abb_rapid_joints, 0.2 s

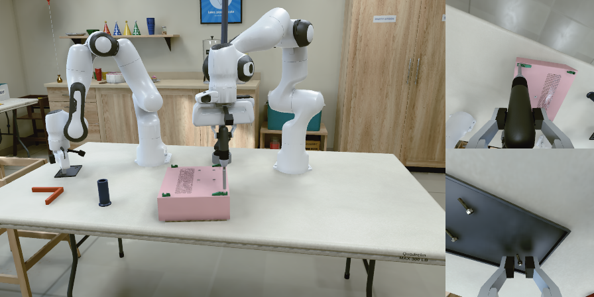R joints -53 22 -3 149 7 9 -195, 286 -716 24, 0 0 -100, 73 68 0, 14. L joints 20 10 4 109 -2 60 45, 613 118 313, 2 1 -100, 34 -94 -1, 32. Camera 1748 316 617, -94 -17 -29, -17 99 -1
T_ROB_R: MoveAbsJ [-52.9,21.6,-3.3,149.4,6.7,9.5,-195.4], vmax, fine, tool0;
T_ROB_R: g_MoveTo 13.8;
T_ROB_L: MoveAbsJ [20.1,10.0,4.0,108.7,-2.0,60.2,45.3], vmax, fine, tool0;
T_ROB_L: g_MoveTo 32.2;

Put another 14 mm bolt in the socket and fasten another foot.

T_ROB_R: MoveAbsJ [-55.3,22.5,-1.6,149.2,3.6,8.5,-193.1], vmax, fine, tool0;
T_ROB_R: g_MoveTo 13.3;
T_ROB_L: MoveAbsJ [21.3,8.1,4.9,108.3,-2.0,62.6,47.4], vmax, fine, tool0;
T_ROB_L: g_MoveTo 0.3;
